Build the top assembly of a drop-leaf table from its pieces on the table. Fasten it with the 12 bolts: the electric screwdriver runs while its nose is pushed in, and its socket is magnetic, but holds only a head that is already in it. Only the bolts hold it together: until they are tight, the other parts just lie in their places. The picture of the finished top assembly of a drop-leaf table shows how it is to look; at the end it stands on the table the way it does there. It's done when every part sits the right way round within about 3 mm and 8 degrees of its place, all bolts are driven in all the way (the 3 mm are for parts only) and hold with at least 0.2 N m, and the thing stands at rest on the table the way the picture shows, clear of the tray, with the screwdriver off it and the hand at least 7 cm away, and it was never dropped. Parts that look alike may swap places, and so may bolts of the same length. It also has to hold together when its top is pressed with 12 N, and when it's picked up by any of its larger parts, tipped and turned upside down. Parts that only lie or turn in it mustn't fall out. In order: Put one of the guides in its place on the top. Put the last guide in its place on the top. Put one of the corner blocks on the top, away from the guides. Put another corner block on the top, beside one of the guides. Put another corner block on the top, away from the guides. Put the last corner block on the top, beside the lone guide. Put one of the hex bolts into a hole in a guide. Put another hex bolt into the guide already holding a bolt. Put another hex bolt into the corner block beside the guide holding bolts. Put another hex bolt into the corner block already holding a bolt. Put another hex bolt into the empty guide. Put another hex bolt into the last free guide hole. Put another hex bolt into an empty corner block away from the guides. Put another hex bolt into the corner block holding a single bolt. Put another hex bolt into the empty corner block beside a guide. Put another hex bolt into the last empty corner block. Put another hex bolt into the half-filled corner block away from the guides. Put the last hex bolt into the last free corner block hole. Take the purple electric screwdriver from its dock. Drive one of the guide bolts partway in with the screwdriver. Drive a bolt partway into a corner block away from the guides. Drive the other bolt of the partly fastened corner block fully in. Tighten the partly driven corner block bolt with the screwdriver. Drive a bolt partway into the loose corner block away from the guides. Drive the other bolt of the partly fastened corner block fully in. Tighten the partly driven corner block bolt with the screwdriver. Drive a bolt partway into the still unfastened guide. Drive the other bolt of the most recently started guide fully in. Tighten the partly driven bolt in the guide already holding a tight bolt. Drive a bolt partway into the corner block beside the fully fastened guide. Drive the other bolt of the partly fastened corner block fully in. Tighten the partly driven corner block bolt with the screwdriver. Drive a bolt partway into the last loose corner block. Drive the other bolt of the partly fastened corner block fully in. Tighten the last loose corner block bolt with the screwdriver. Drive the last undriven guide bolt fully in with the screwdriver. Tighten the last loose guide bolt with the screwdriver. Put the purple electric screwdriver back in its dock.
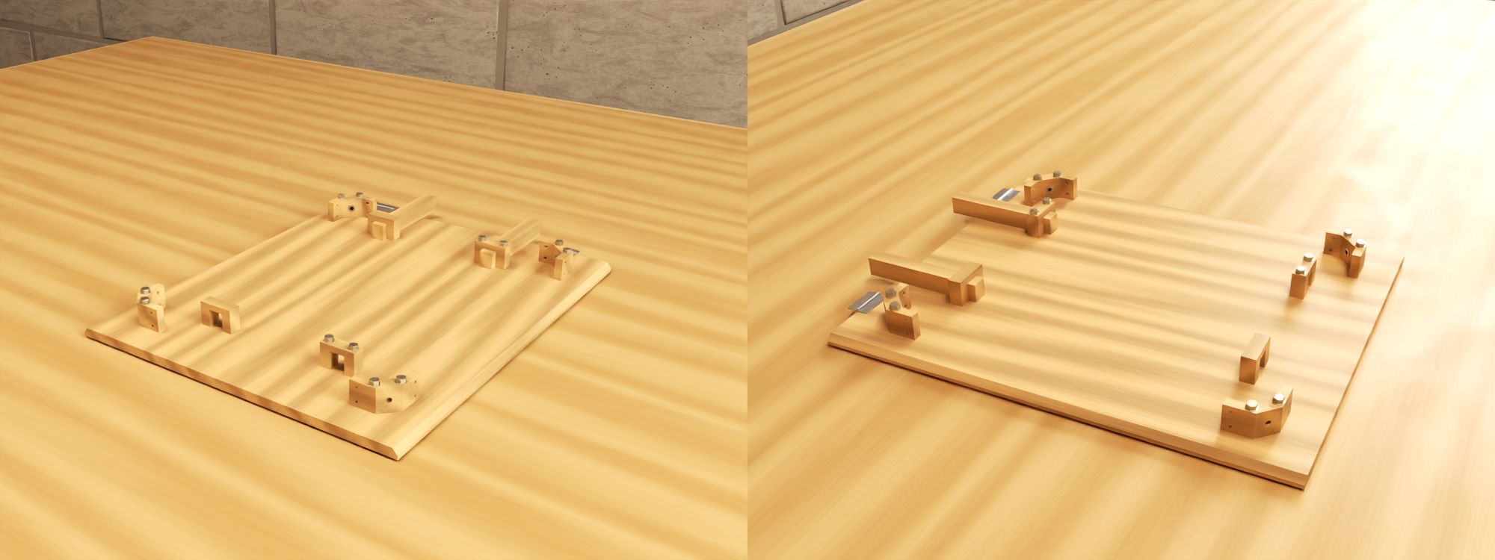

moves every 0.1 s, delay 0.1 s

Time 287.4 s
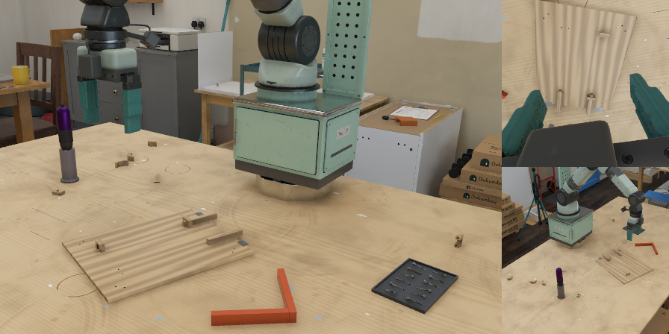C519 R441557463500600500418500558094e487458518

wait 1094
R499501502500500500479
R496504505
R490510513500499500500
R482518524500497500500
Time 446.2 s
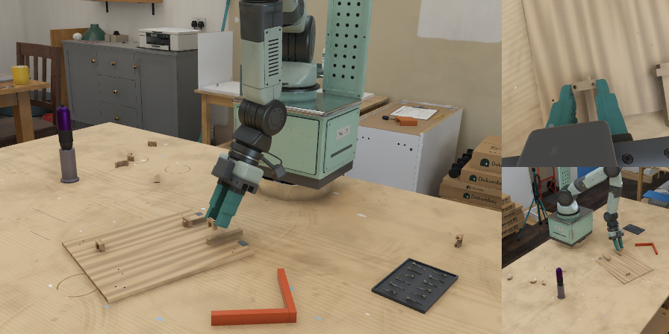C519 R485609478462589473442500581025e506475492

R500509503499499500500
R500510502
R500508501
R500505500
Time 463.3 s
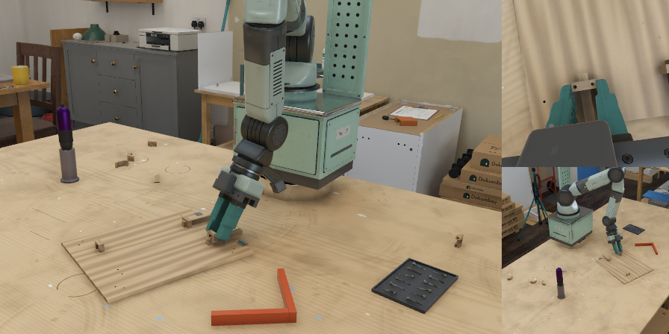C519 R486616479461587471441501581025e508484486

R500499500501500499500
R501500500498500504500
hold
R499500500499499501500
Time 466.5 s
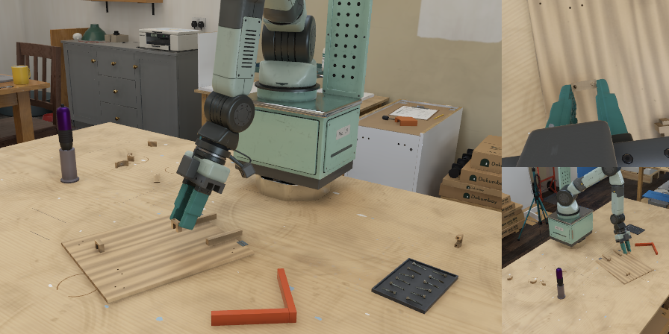C519 R467605466462588472441501581025e504473495

R453504467
R460509472
R471513479
R483513487
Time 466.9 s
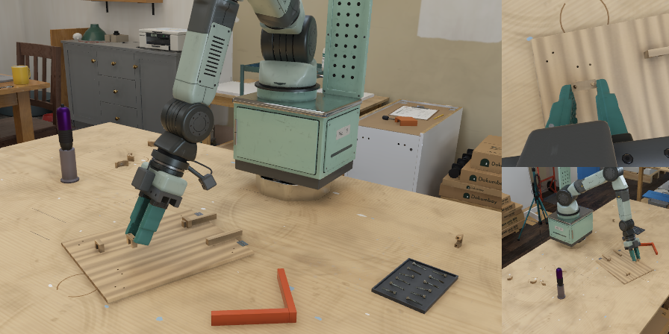C519 R450607454462588472441500581025e497480493

R491511493
R497507498
hold
hold
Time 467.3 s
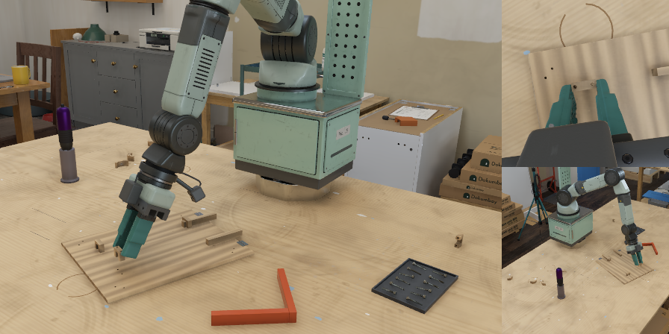C519 R446611451462588472441500581025e493485491

hold
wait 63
R500502499
R501505499
R501509499500500499500
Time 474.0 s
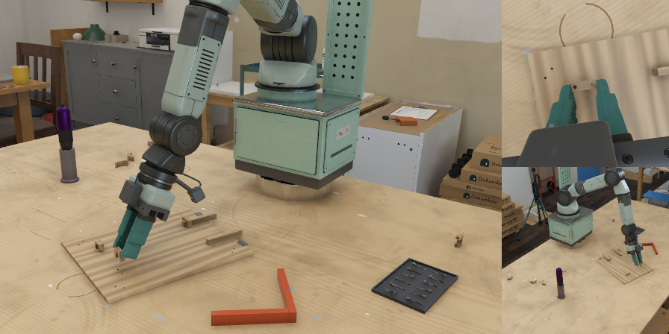C519 R446612451462588472441501581025e493485491

R501512499
R499511500
R499508500
R499504500
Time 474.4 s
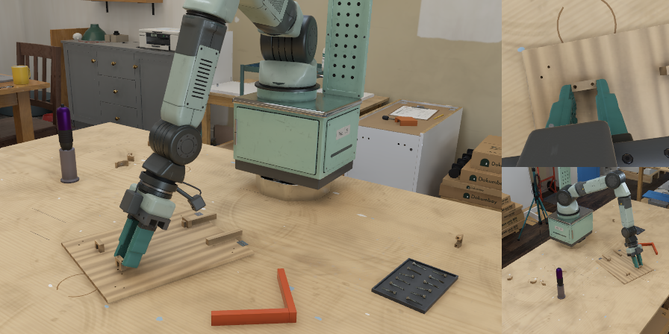C519 R446616451463588472441501581025e492489490

R500503500
hold
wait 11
R500501500
R500502500
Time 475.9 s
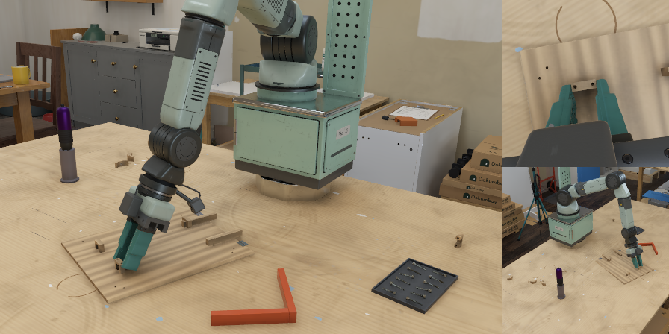C519 R446617451463588472441501581025e491490489

hold
R500501500
R500501500
R500502500
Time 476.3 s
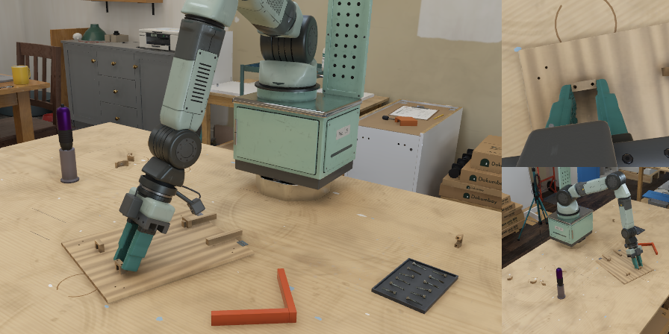C519 R446618451463588472441501581025e491490489

R500502500
hold
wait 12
R500501500501500499515
R500501500501500499506
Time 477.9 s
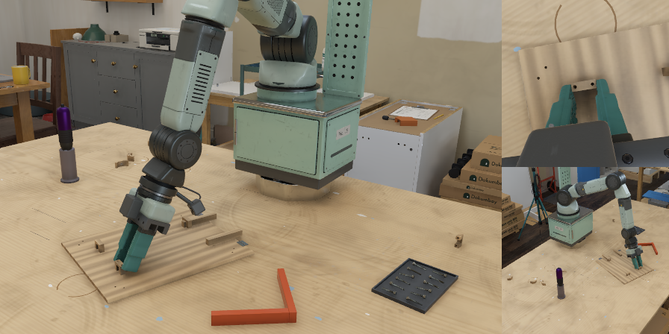C519 R446618451463588472441501581025e491491489

R500500500
hold
hold
hold
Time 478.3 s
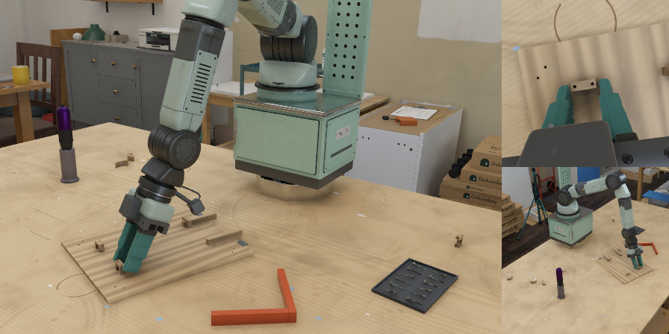C519 R446618451463589472441501581031e491491489

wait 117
R500495500
R500485500
R505476501500498500525
R515472503501496499500
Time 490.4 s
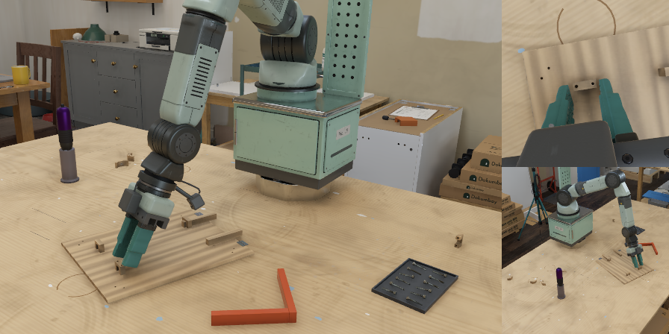C519 R446614451463589472441501581031e492489490

R525475504503492497500
R531481506504488495500
R533487507505484494500
R533491507506482494500
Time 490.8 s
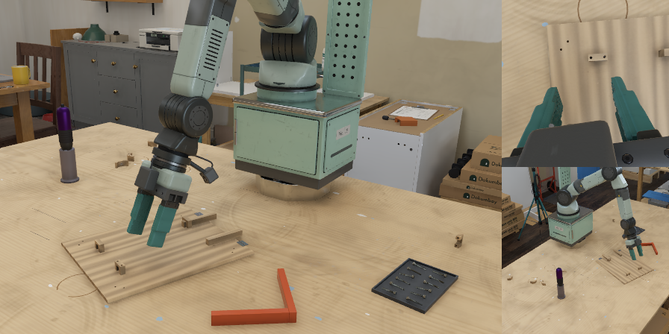C519 R457605453471591471431501572056e495478495

R534494507508480494500
R536495507509478494500
R539495507510476494500
R544496508511474495500
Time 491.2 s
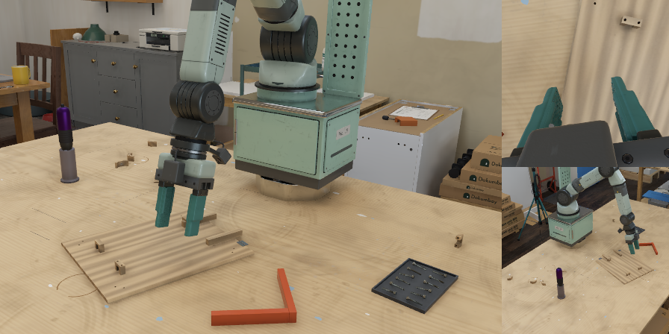C519 R471602456487596476413500549056e494472499

R546497508512473496500
R547498509513472497500
R548498509514471498500
R547498510514471499500
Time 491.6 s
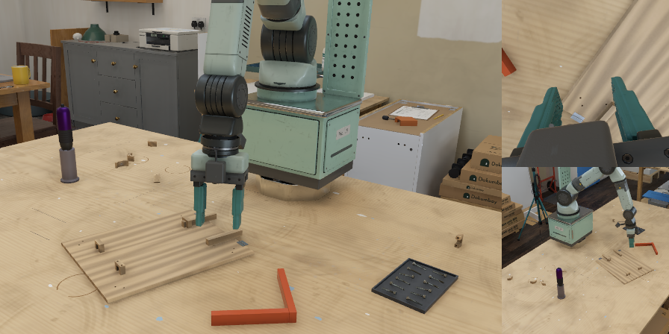C519 R490601459499600490401500512056e500469499

R549499510514470501500
R548500509514471502500
R550500509514471504500
R548500510513472505500
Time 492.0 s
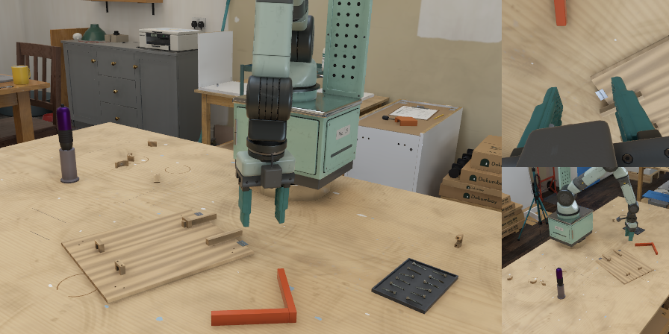C519 R510600463497599510405500470056e513469495

R550500510512471506500
R549501510511471507500
R548500509510472509500
R548500509509471510500
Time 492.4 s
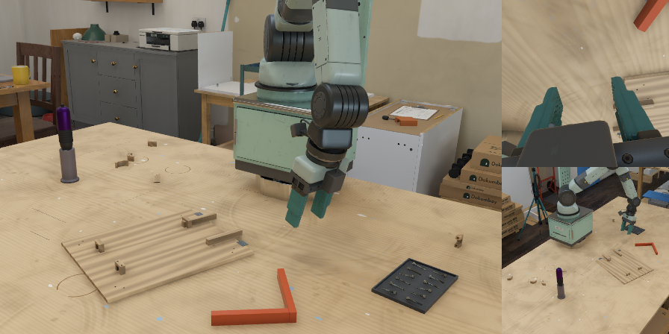C519 R530600466481596522425500434056e532472492

R548500509508471511500
R548500510507471511500
R549501510506472512500
R549501509505472513500
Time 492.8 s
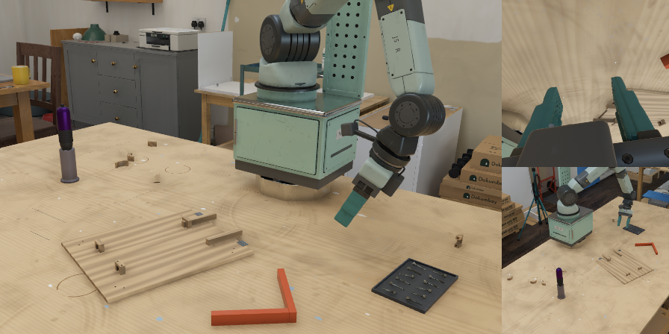C519 R550600470457588520458500409056e554477494

R549502510503471513500
R550502510502470514500
R548502510500471514500
R549503510499471513500
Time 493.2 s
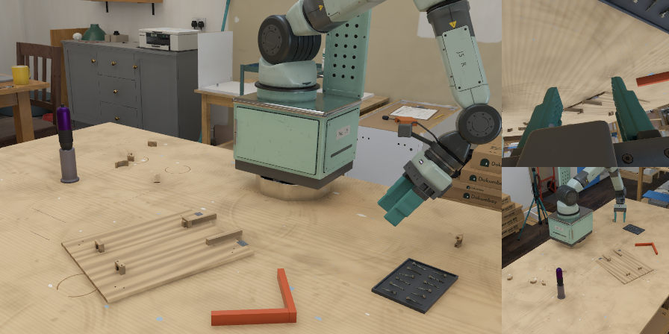C519 R571601474436577501498500400056e576484502

R548504510498472513500
R546505510497473512500
R543506510495474511500
R539506508495476510500
